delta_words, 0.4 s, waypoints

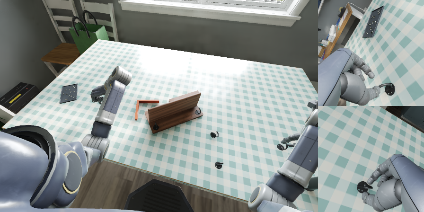R 576 571 217, -16 96 22, 91 23 -35, 8, tips 15 30 124, 15 63 125, 6 44 74, -9 40 66, -21 39 59. L -299 556 434, -19 95 -23, 93 11 -34, 8, tips 15 -30 124, 15 -63 125, 6 -44 74, -10 -40 66, -21 -39 60. Base. Head 15 53. Camera 622, 0 80 60, 100 0 0

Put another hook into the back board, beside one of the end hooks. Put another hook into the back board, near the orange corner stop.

R up 1 open 1t500500500i500500500m500500500r500500500l501500500 L left 15 down 7 away 6 tipnear 11 ccw 7 tipright 13 open 1t500500500i500500500m500500499r500500500l500500500 B500500500
